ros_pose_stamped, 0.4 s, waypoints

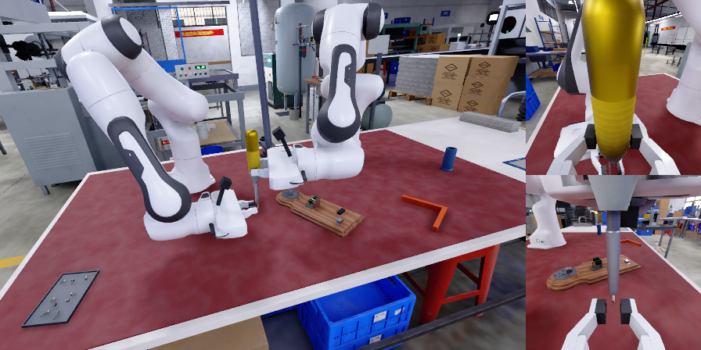R 461 -196 98, 0 100 -1, 100 0 0, 15. L 462 -176 221, -26 -97 0, -97 26 0, 34. Camera 1099 -321 519, -87 22 -44, 28 96 -6
right_pose: {position: {x: 0.4611, y: -0.1964, z: 0.0982}, orientation: {x: -0.503, y: -0.500, z: -0.498, w: 0.498}}
right_gripper: {position: 0.0146}
left_pose: {position: {x: 0.4622, y: -0.1756, z: 0.2209}, orientation: {x: 0.431, y: -0.562, z: 0.428, w: 0.561}}
left_gripper: {position: 0.0336}

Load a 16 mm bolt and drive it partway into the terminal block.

right_pose: {position: {x: 0.4658, y: -0.1464, z: 0.1358}, orientation: {x: -0.529, y: -0.527, z: -0.471, w: 0.469}}
right_gripper: {position: 0.0236}
left_pose: {position: {x: 0.4666, y: -0.1007, z: 0.2178}, orientation: {x: 0.430, y: -0.562, z: 0.428, w: 0.562}}
left_gripper: {position: 0.0000}
